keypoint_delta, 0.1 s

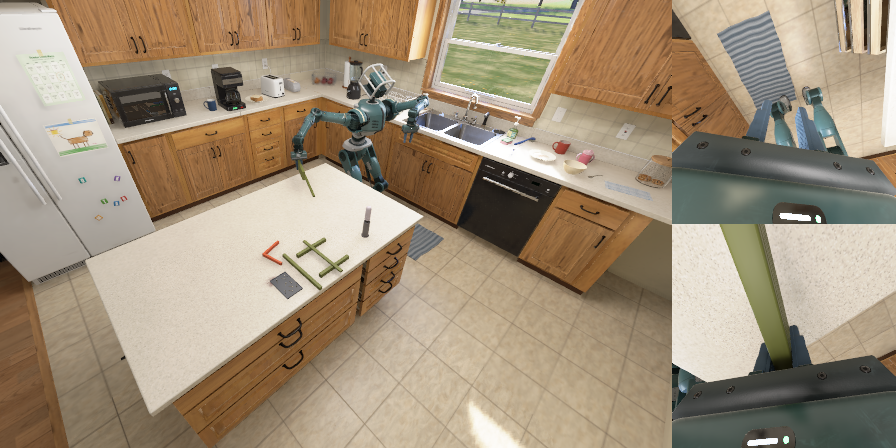R -222 1042 1910, 0 100 0, -96 0 -29, 17. L 584 901 2131, 0 100 0, -99 0 -17, 34. Base. Camera 1183, 3 63 77, 100 -4 0

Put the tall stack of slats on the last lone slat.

R523526494484501495517501505 L500500500501500500501500500
